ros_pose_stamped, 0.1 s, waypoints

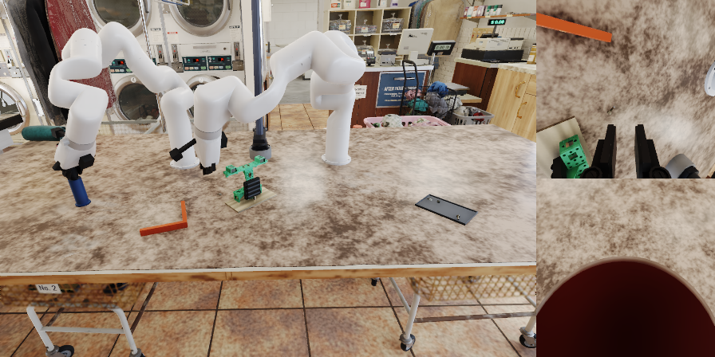R 387 -593 132, -32 -57 -76, -87 50 -1, 29. L 406 -154 142, -41 -21 -89, -76 -45 46, 17. Camera 1271 55 525, -89 -2 -45, 0 100 -3
right_pose: {position: {x: 0.3870, y: -0.5935, z: 0.1323}, orientation: {x: 0.468, y: -0.813, z: 0.176, w: 0.298}}
right_gripper: {position: 0.0295}
left_pose: {position: {x: 0.4060, y: -0.1542, z: 0.1422}, orientation: {x: 0.842, y: -0.484, z: -0.128, w: 0.201}}
left_gripper: {position: 0.0169}

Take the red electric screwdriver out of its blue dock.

right_pose: {position: {x: 0.3870, y: -0.5935, z: 0.1342}, orientation: {x: 0.468, y: -0.813, z: 0.178, w: 0.297}}
right_gripper: {position: 0.0000}
left_pose: {position: {x: 0.3921, y: -0.1514, z: 0.1266}, orientation: {x: 0.790, y: -0.590, z: -0.102, w: 0.133}}
